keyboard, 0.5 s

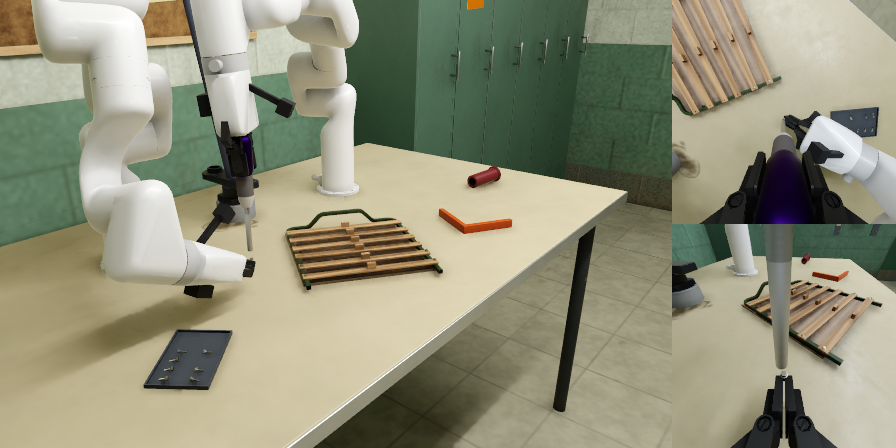R -183 449 921, 49 44 75, 84 0 -55, 2. L -171 248 945, 10 100 -3, -15 -1 -99, 36. Camera 512, -1 37 93, 100 2 0

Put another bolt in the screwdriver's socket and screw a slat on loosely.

R> x2 L> d1 f12 s1 q2 x36
